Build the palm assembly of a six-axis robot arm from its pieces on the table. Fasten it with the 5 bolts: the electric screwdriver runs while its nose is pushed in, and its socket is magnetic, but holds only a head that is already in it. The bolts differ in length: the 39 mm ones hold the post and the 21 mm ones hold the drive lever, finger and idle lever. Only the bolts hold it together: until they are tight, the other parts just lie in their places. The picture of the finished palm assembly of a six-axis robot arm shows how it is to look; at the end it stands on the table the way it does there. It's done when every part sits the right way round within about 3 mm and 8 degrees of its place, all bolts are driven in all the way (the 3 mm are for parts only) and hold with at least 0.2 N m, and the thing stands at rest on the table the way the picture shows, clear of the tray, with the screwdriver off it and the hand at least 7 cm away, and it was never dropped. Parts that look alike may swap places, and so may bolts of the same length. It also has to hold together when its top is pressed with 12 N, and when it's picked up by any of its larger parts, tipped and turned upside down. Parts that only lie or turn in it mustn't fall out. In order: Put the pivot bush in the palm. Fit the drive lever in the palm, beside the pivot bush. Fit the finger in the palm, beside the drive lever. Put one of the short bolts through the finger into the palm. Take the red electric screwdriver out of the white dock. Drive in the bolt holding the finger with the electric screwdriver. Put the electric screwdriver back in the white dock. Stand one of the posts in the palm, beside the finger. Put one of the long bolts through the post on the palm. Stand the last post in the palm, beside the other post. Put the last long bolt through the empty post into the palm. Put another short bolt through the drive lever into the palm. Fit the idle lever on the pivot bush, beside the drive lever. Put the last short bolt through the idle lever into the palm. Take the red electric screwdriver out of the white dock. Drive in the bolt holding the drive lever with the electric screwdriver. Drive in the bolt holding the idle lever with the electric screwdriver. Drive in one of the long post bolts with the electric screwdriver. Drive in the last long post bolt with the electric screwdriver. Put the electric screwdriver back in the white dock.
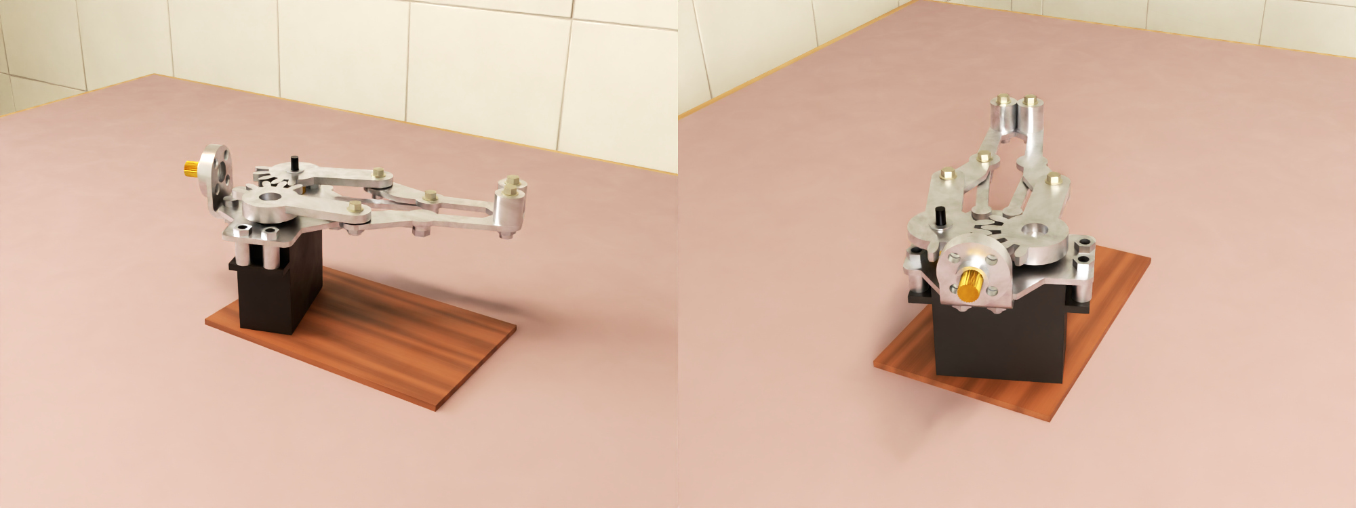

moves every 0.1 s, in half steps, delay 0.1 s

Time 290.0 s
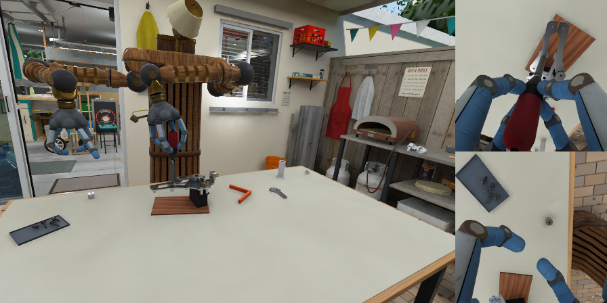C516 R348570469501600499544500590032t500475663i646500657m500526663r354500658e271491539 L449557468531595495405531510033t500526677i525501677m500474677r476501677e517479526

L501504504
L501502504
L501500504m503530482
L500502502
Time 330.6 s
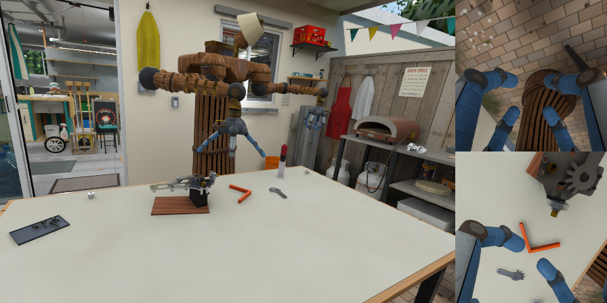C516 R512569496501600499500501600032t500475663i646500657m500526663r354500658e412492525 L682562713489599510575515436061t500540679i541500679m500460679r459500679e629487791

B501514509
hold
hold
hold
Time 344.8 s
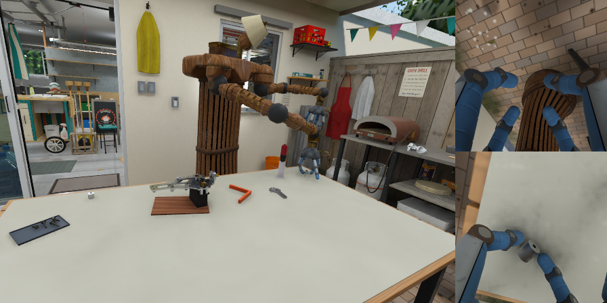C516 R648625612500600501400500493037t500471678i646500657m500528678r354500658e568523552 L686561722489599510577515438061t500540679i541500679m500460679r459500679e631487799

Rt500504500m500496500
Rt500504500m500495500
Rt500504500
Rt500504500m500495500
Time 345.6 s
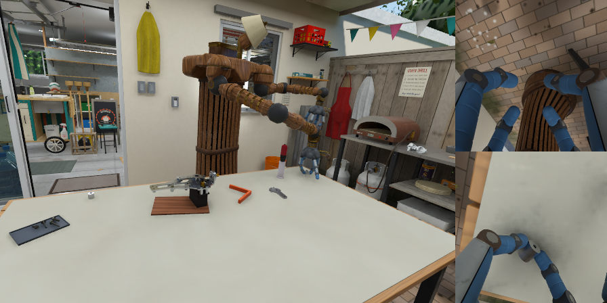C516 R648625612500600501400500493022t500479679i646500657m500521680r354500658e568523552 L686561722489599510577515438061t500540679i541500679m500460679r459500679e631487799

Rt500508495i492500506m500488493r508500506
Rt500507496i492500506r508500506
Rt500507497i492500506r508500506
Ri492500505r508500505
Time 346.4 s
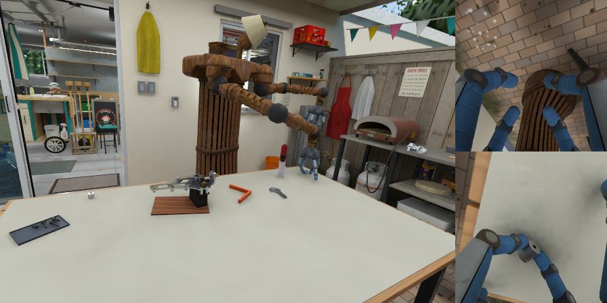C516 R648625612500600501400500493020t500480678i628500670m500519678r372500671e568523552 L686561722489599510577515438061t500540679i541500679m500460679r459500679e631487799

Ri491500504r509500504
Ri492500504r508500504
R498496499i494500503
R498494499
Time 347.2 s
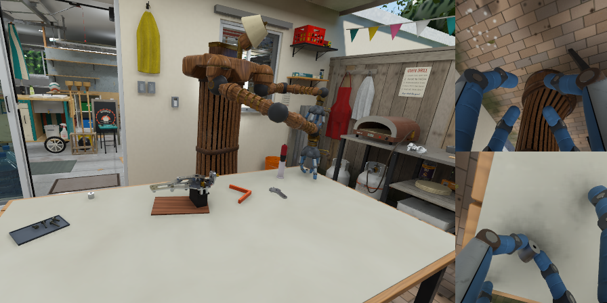C516 R648622612500600501400500493020t500480678i615500677m500519678r384500677e568522552 L686561722489599510577515438061t500540679i541500679m500460679r459500679e631487799

R500482498
R498486499
R498490500
hold
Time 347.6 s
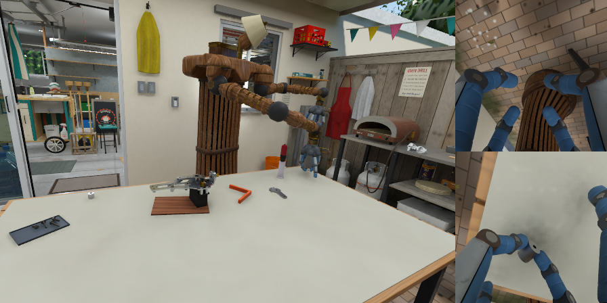C516 R648620612500600501400500493020t500480678i615500677m500519678r384500677e568521551 L686561722489599510577515438061t500540679i541500679m500460679r459500679e631487799

hold
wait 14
Rm500491496
hold
Rt500508496
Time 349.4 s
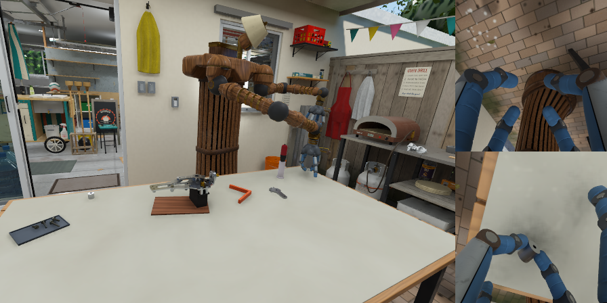C516 R648619612500600501400500493020t500480678i615500677m500520678r384500677e568521551 L686561722489599510577515438061t500540679i541500679m500460679r459500679e631487799

Rm500490495
hold
Rm500489494
hold
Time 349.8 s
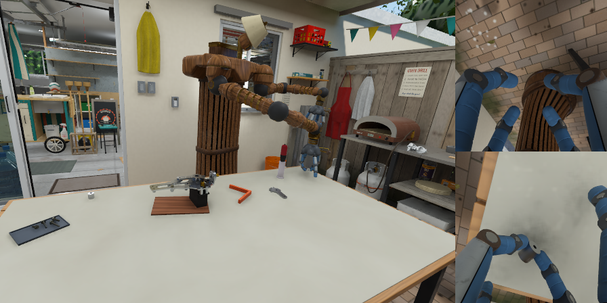C516 R648619612500600501400500493020t500481678i615500677m500520679r384500677e568521551 L686561722489599510577515438061t500540679i541500679m500460679r459500679e631487799

hold
hold
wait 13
R496486501 L496490501
R496468501e501480498 L496480501
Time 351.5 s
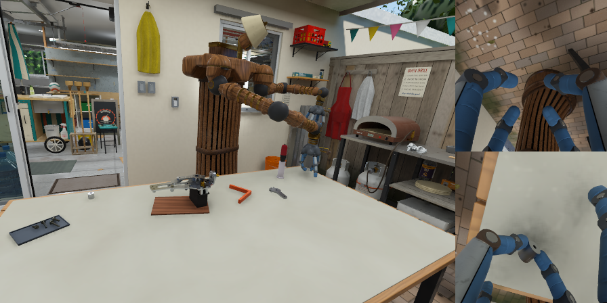C516 R648619612500600501400500493020t500481678i615500677m500520678r384500677e568521551 L686561722489599510577515438061t500540679i541500679m500460679r459500679e631487799

R498448499 L498474499
R498436499 L498476499
R498426499e504462491 L496486499
R498418500
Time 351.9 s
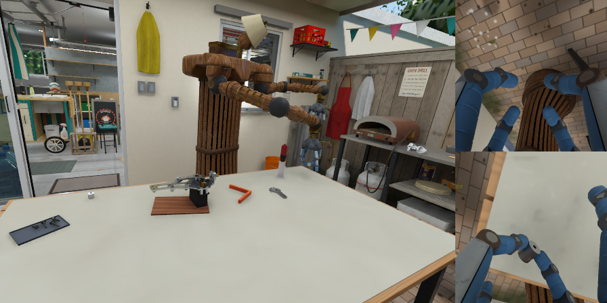C516 R648607612501600501400501493020t500481678i615500677m500520678r384500677e568515549 L686557722489599510577515438061t500540679i541500679m500460679r459500679e630484799

R498416500
R498416500e503456497
R498418500
R498416499
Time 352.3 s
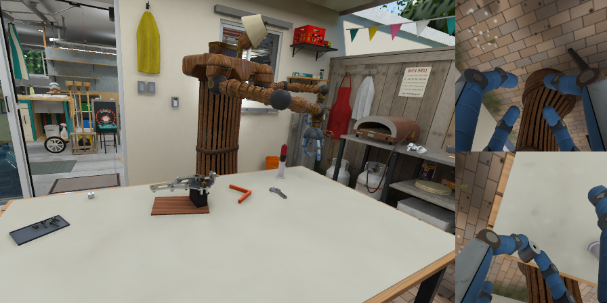C516 R648589612501600501400501493020t500481678i615500677m500520678r384500677e568505547 L686556722489599510577515438061t500540679i541500679m500460679r459500679e630484799

R498420499e504458499
R498418499
R498420500
R498426500e505460505
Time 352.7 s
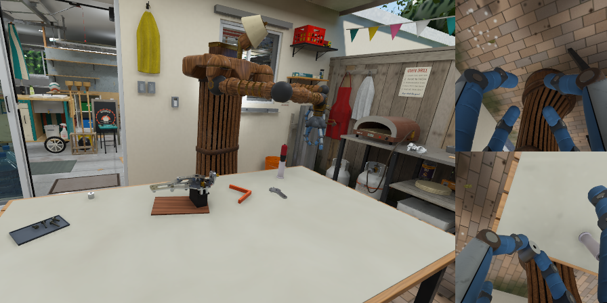C516 R648571612501600501400501493020t500481678i615500677m500520678r384500677e568496545 L686556722489599510577515438061t500540679i541500679m500460679r459500679e630484799

R499442502
R497460503
R496478501
hold
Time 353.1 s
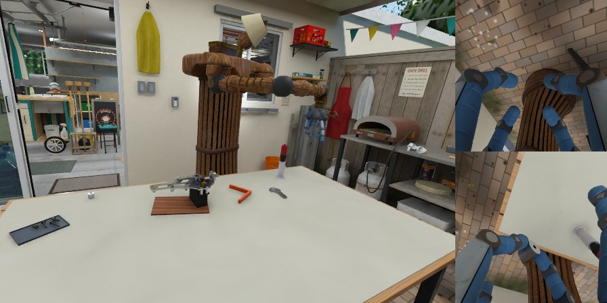C516 R648560613501600501400501493020t500481678i615500677m500520678r384500677e568489545 L686557722489599510577515438061t500540679i541500679m500460679r459500679e630483799

hold
hold
hold
B500499500
B499494497
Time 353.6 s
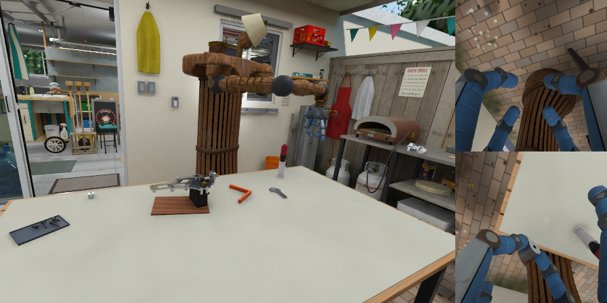C516 R648559612500600501400500493020t500481678i615500677m500520678r384500677e568488545 L686556722489599510577515438061t500540679i541500679m500460679r459500679e630483799

B498486491
B496476486
R492496494501500498500 B494467481
B493459476
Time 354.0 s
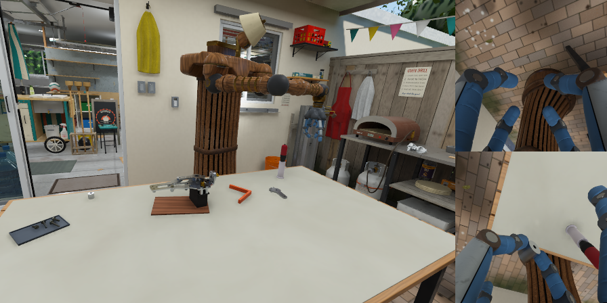C516 R640560604500600501400500496020t500481678i615500677m500520678r384500677e560488540 L681557712489599510575515436061t500540679i541500679m500460679r459500679e629483792

B492453472
L498498500 B491447468
B489442465
B488438463
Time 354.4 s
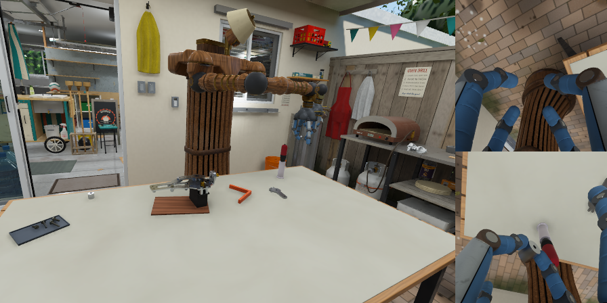C516 R615559579501600501400501506020t500481678i615500677m500520678r384500677e531488524 L665556683490599511569515429061t500540679i541500679m500460679r459500679e621483770

B488435461
B488433460
B488433460
B488434460
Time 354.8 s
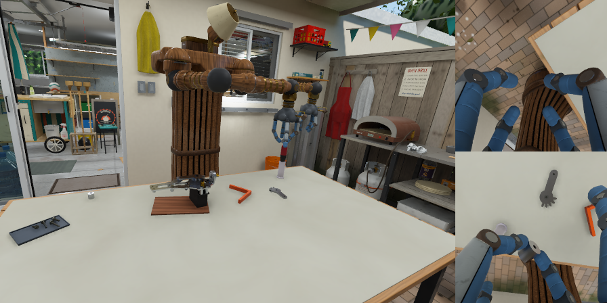C516 R578559550501600501402501518020t500481678i615500677m500520678r384500677e489488506 L640556647492599513560515422061t500540679i541500679m500460679r459500679e608483740

B488437462
B489440464
R499498502 B490445467
B491451470
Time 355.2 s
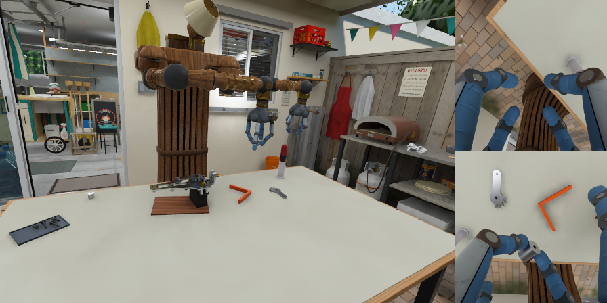C516 R540559528501600501404501529020t500481678i615500677m500520678r384500677e446488494 L613556617493599513551515415061t500540679i541500679m500460679r459500679e591483711

B493457474
B494465479
B495473484
B497482489
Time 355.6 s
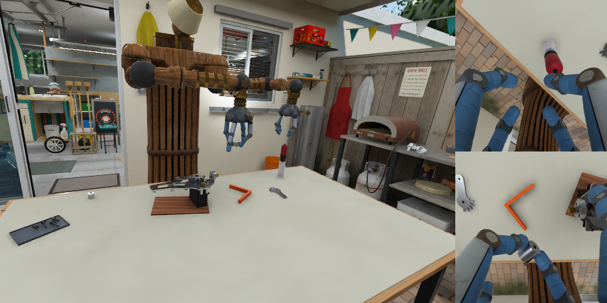C516 R514559515502600501407501536020t500481678i615500677m500520678r384500677e415488489 L594556599494599514544515412061t500540679i541500679m500460679r459500679e577484693

B499491494
Rm500489494
hold
hold
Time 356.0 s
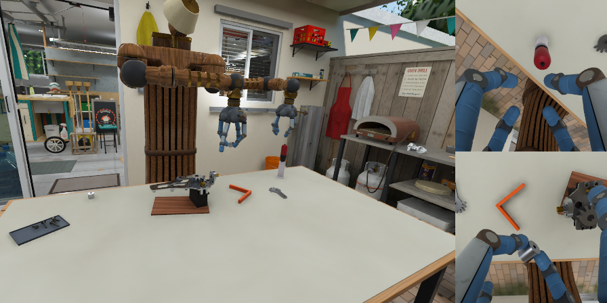C516 R509559513501600501407501537019t500481678i615500677m500520678r384500677e407488488 L590557595494599514543515411061t500540679i541500679m500460679r459500679e574484689

Rt500507497
hold
hold
hold
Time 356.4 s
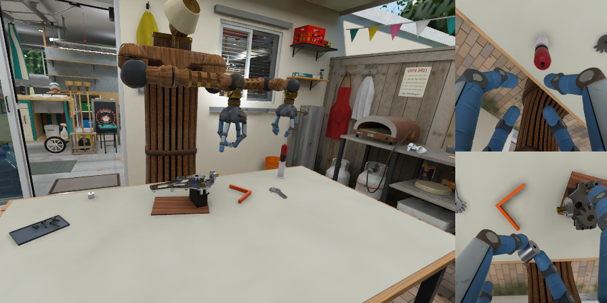C516 R508559513501600501407501537020t500480679i615500677m500520678r384500677e407488487 L590556595494599514543515411061t500540679i541500679m500460679r459500679e574483689

hold
hold
Rt500508496m500490495
hold
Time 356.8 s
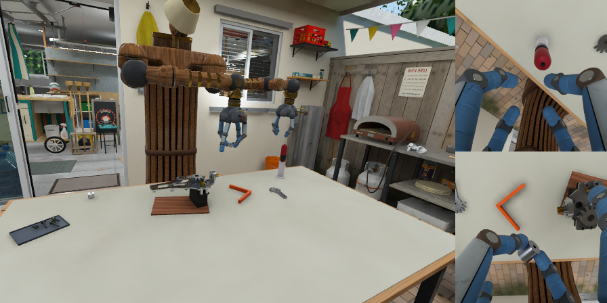C516 R509559513501600501407501537020t500480679i615500677m500520678r384500677e407488487 L590557595494599514543515411061t500540679i541500679m500460679r459500679e574483689

hold
hold
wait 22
Rt500508495
hold
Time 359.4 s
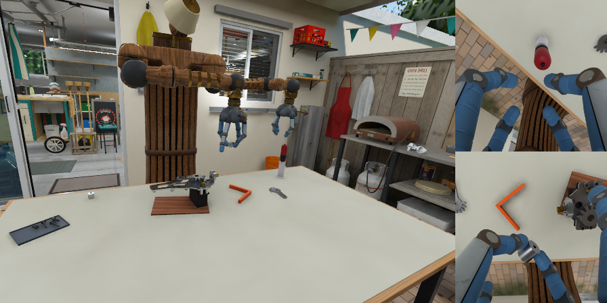C516 R509559513501600501407501537020t500480679i615500677m500520678r384500677e407488487 L590556595494599514543515411061t500540679i541500679m500460679r459500679e574483689

hold
hold
Rm500490495
hold
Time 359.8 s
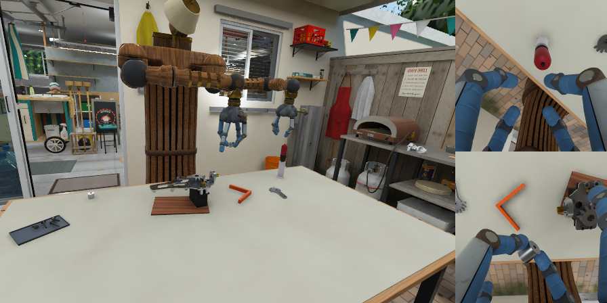C516 R509559513501600501407501537019t500481678i615500677m500520678r384500677e407488487 L590556595494599514543515411061t500540679i541500679m500460679r459500679e574483689

hold
Rt500507497
R496488501
R493470498
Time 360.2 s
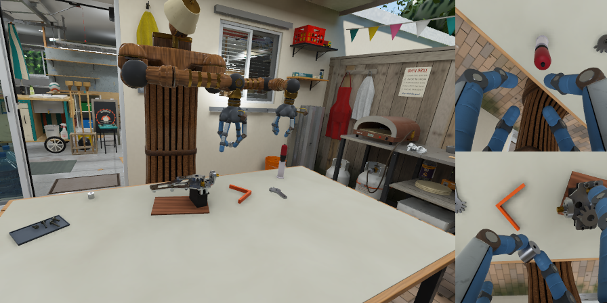C516 R509559513501600501407501537020t500481678i615500677m500520678r384500677e407488487 L590556595494599514543515411061t500540679i541500679m500460679r459500679e574483689

R477464489504512501500
R454470481513528501500
R434486469519540501500e434510477
R422500462523552502500
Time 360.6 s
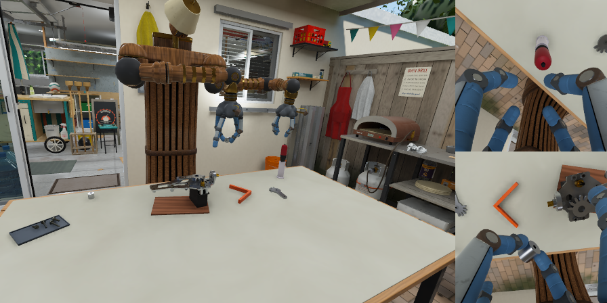C516 R502553510501600507413498550020t500481678i615500677m500520678r384500677e401487485 L590557595494599514543515411061t500540679i541500679m500460679r459500679e574483689

R421508458526558506500
R426512461527560508500e419534483
R432514466527560508500 Le503500495
R434510467527558508500
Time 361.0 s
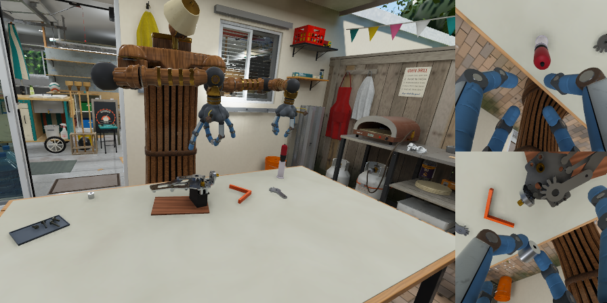C516 R486555501505597524444483581020t500481678i615500677m500520678r384500677e382493480 L590557595494599514543515411061t500540679i541500679m500460679r459500679e574484689

R436510467527558508500
R436514469527558510500
R438510468529556509500e427536504
R439510470529554509500
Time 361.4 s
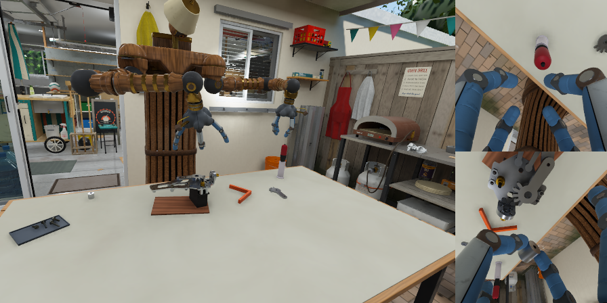C516 R473558494513591540486462591020t500481678i615500677m500520678r384500677e363500479 L590556595494599514543515411061t500540679i541500679m500460679r459500679e574483689

R439512472532554511500
R441512472532554511500e427534514
R441512472532554511500
R440510474533554510500e425534523
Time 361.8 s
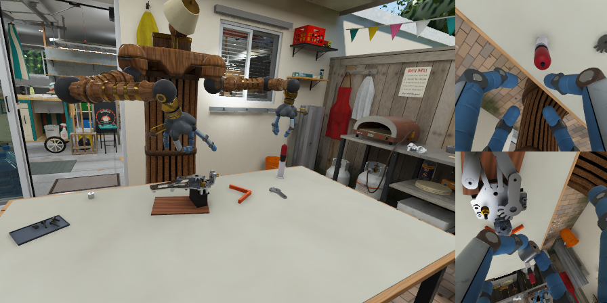C516 R460560488526581552527442577020t500481678i615500677m500520678r384500677e345508481 L590557595494599514543515411061t500540679i541500679m500460679r459500679e574484689

R440510474535552510500
R440510474535550510500
R442512473535550510500e432532534
R442512473537550509500
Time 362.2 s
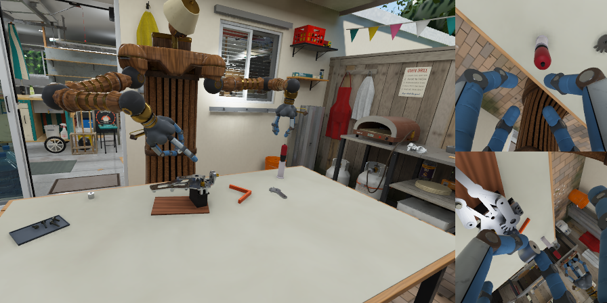C516 R450562483541570558554430547020t500481678i615500677m500520678r384500677e327516488 L590556595494599514543515411061t500540679i541500679m500460679r459500679e574484689

R440510474541548508500
R438512474543546508500e440534542
R439512472543546508500
R439514472543546508500
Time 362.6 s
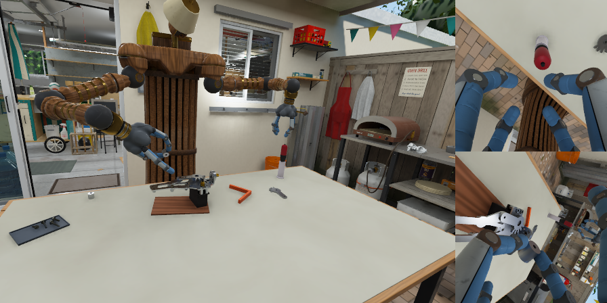C516 R438564476559556558568427500020t500481678i615500677m500520678r384500677e312524497 L590556595494599514543515411061t500540679i541500679m500460679r459500679e574483689

R438516474545544505500e446536549
R435516473546542503500
R435522473549542500500e456540554
R435526473549540500500
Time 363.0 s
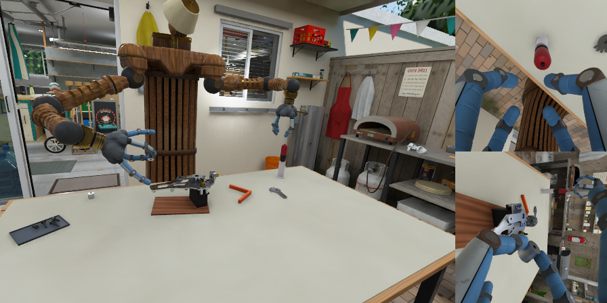C516 R423568469578537550562441447020t500481678i615500677m500520678r384500677e299531508 L590556595494599514543515411061t500540679i541500679m500460679r459500679e574484689

R442540475551538497500
R452556481552538495500
R477568491550534495500e502586565
R511570501548530494500
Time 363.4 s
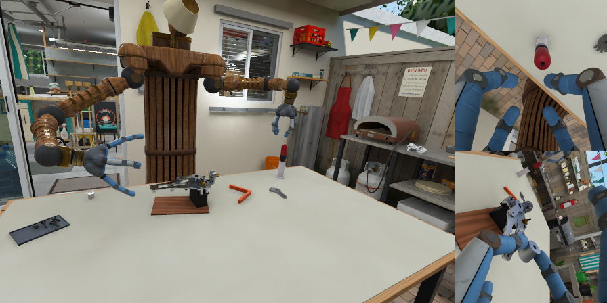C516 R412578463592518536540469414020t500481678i615500677m500520678r384500677e292543522 L590556595494599514543515411061t500540679i541500679m500460679r459500679e574483689

R540562511543528491500
R552544511535524493500e536582553
R555528513528516495500e546582550
R546516511514510497500
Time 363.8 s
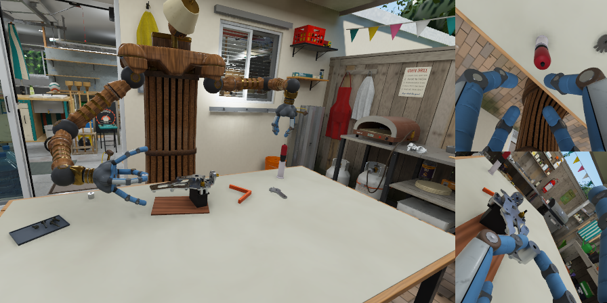C516 R421589464598504521521497402020t500481678i615500677m500520678r384500677e297562535 L590556595494599514543515411061t500540679i541500679m500460679r459500679e574483689

R533508508504504499500
R514502505
hold
hold
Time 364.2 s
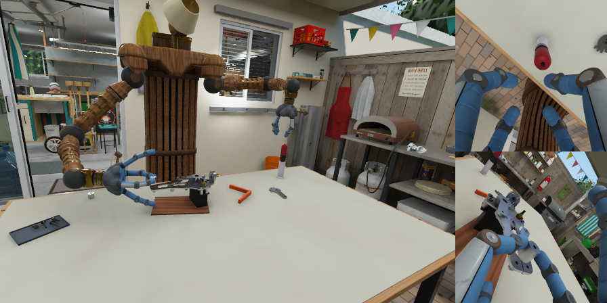C516 R428591465598502519519501402020t500481678i615500677m500520678r384500677e303569538 L590556595494599514543515411061t500540679i541500679m500460679r459500679e574483689

hold
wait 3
Rm501490495
hold
hold
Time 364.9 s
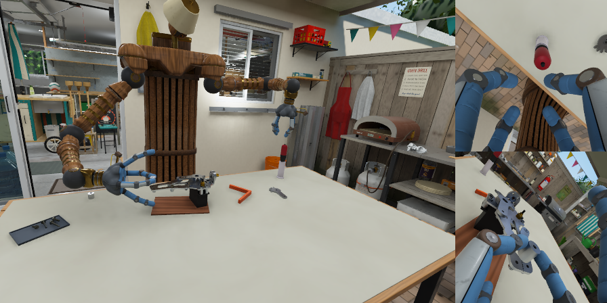C516 R427591465598502519519501402020t500481678i615500677m500520678r384500677e302569538 L590556595494599514543515411061t500540679i541500679m500460679r459500679e574484689

Rm500490495
hold
hold
hold
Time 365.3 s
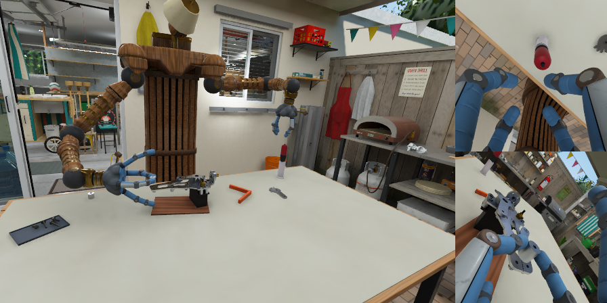C516 R427591465598502519519501402020t500481678i615500677m500520678r384500677e302569538 L590556595494599514543515411061t500540679i541500679m500460679r459500679e574484689

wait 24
Rm499490495
R497498503498500500500
Rm500490495
hold
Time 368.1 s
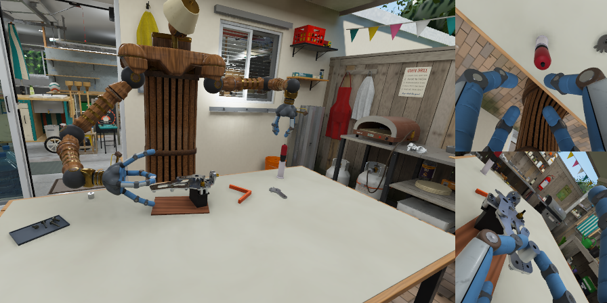C516 R427591466598503519519501402020t500481678i615500677m499520678r384500677e302569538 L590556595494599514543515411061t500540679i541500679m500460679r459500679e574484689

hold
hold
R497504503
R497510503
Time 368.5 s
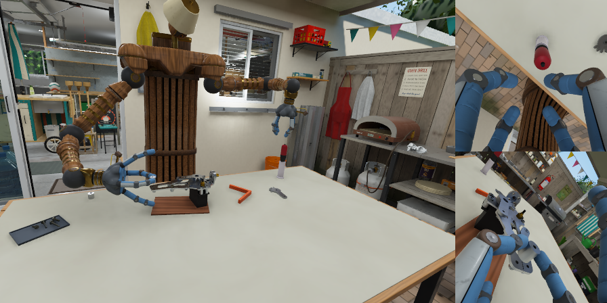C516 R427591466598503519519500402020t500481678i615500677m500520678r384500677e302569538 L590556595494599514543515411061t500540679i541500679m500460679r459500679e574484689

R498512500
R498510500
R498508500
R498506500t500506497m501491496
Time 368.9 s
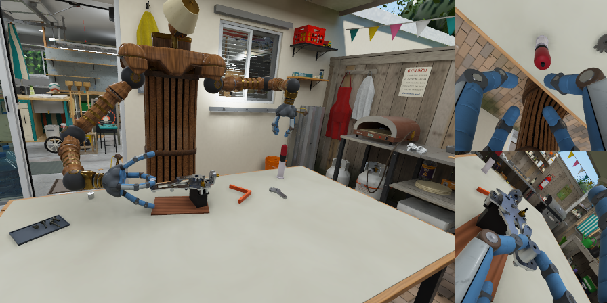C516 R427594466598503519519500402020t500481678i615500677m500520678r384500677e303570539 L590556595494599514543515411061t500540679i541500679m500460679r459500679e574484689

Rt500503499m500496499
R499502502t500499500m500501500
hold
R496498501t500498500m500501499
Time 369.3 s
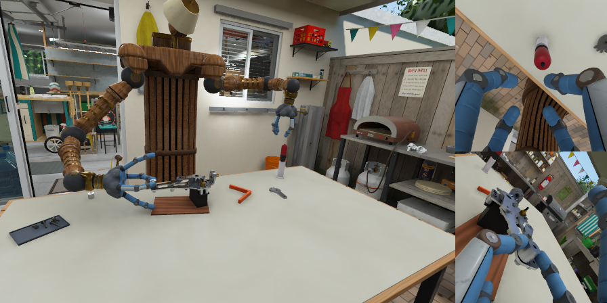C516 R427595466598503519519500402022t500479679i615500677m500521679r384500677e304570539 L590556595494599514543515411061t500540679i541500679m500460679r459500679e574484689

R496492501t500498500m500502500
R496484501t500495500i502500499m500504500r498500499
R496478501i515500492m500504500r485500492
R494474501i520500489r480500489
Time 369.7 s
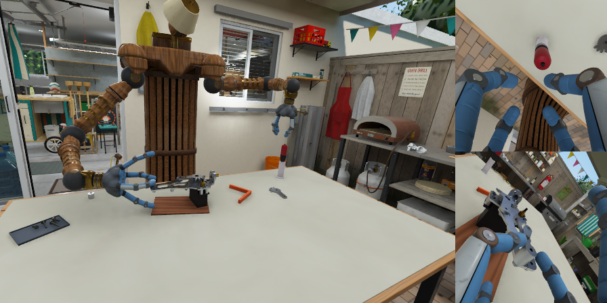C516 R427593466598503519519500402029t500476679i617500677m500524679r383500676e303570539 L590556595494599514543515411061t500540679i541500679m500460679r459500679e574484689

R490472501i520500488m500502500r480500488
R485470498t500499500i515500489r485500489
R481472497i511500491r490500492
R477474498
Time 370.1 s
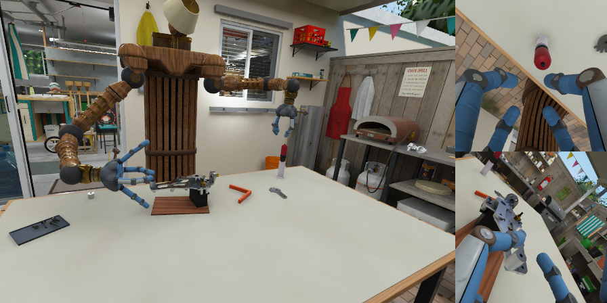C516 R425586465598503519519500402033t500473679i640500663m500526679r359500662e301568539 L590556595494599514543515411061t500540679i541500679m500460679r459500679e574484689

R483482498r495500496
R492492500i502500498
hold
Rr498500498
hold
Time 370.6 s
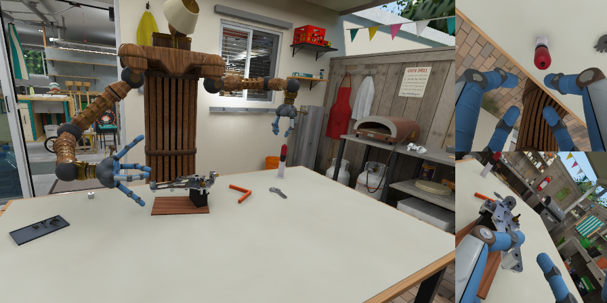C516 R422584465598503519519500402034t500473679i645500658m500527679r356500659e299567540 L590556595494599514543515411061t500540679i541500679m500460679r459500679e574484688

hold
Rr497500497
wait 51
Rt500492503m500509503
Rt500468508m500533508
Rt500448507m500561505
Rt500438499m500566498
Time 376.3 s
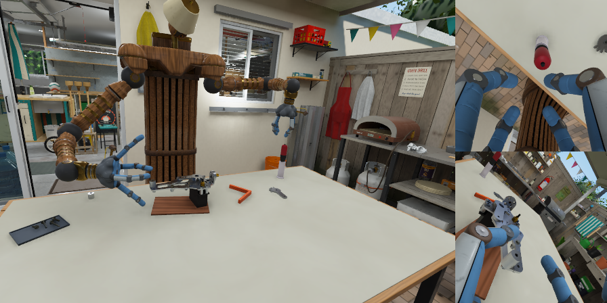C516 R422584465598503519519500402075t500452685i646500657m500547685r356500660e299567540 L590556595494599514543515411061t500540679i541500679m500460679r459500679e574484688

Rt500453494m500552492
Rt500470493
Rt500485495
hold
